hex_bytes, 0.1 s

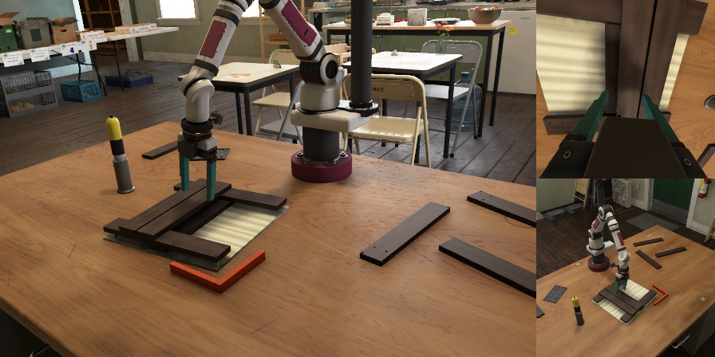R -192 434 997, -13 99 9, -85 -16 50, 62. Camera 506, -3 38 92, 100 7 0

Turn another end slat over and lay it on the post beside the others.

7C67047B481178A81739B
